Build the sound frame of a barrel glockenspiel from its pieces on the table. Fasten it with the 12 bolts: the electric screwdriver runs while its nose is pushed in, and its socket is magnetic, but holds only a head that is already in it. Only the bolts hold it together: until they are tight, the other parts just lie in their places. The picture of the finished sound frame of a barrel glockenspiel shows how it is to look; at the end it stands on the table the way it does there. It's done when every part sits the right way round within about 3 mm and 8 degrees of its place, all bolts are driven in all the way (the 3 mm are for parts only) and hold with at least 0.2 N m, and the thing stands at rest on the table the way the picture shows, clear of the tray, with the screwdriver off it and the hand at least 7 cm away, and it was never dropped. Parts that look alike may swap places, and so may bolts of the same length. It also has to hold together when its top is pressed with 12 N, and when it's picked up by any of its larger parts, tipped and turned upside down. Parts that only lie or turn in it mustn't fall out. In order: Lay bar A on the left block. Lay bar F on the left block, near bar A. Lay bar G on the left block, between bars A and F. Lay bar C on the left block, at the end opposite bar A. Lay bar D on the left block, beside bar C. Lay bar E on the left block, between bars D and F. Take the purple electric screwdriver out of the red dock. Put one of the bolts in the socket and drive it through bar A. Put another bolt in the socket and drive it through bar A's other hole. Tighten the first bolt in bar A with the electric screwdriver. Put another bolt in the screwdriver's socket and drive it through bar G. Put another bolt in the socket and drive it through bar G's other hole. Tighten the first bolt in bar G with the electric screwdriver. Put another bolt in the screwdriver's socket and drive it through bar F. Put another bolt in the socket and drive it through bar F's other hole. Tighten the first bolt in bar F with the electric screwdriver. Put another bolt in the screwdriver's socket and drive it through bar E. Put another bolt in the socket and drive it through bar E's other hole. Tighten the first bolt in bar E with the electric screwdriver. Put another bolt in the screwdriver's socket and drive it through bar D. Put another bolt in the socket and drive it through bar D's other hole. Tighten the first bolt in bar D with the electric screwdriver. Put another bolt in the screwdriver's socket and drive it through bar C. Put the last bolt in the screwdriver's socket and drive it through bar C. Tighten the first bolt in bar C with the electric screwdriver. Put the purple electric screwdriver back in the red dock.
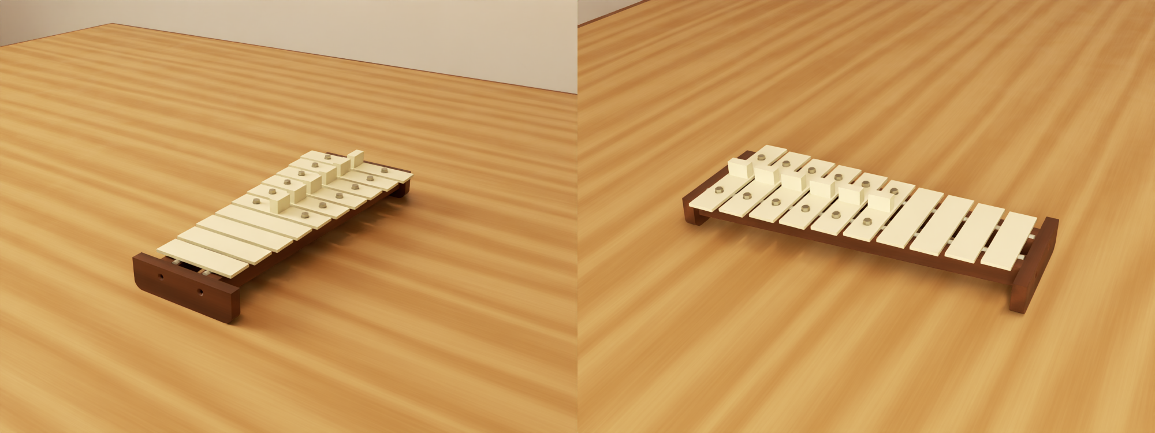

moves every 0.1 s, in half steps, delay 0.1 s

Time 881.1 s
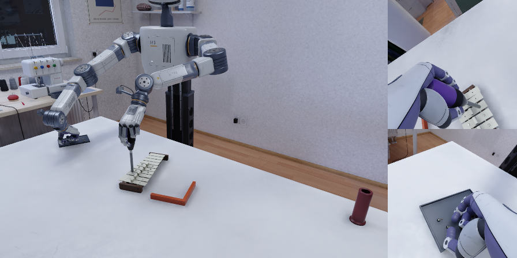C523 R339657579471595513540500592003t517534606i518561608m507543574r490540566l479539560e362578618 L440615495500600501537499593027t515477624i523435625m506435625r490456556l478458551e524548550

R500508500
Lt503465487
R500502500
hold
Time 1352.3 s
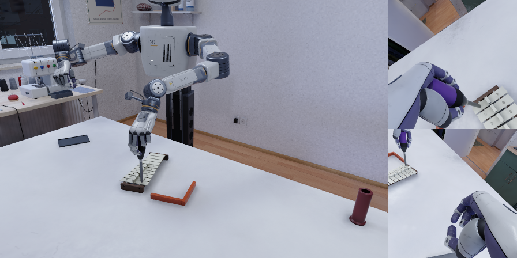C523 R361585575531595499496500400000t517537606i519558608m506544574r490540566l478539559e330563678 L452616479501600500537500593027t515477624i524435625m506435625r490456556l478458551e527552551

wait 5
L500504500
L499506502
L499508502
L499508502
L499510502
L498510499t503465487
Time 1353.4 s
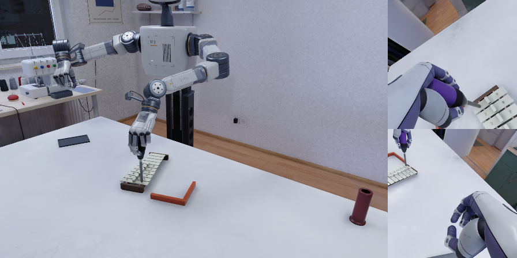C523 R361585575531595499496500400000t517537606i519558608m506544574r490540566l478539559e330563678 L452616479501600499537501593027t515477624i524435625m506435625r490456556l478458551e526553551

hold
L500508500
L502510501
hold
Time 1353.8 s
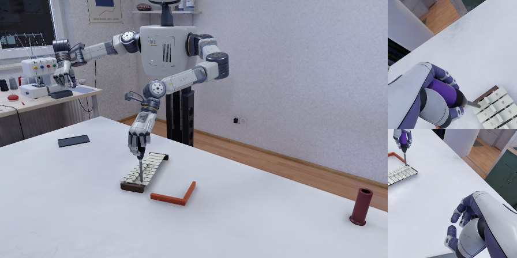C523 R361585575531595499496500400000t517537606i519558608m506544574r490540566l478539559e330563678 L452616479501600499537501593027t515477624i524435625m506435625r490456556l478458551e526553551

hold
hold
hold
hold
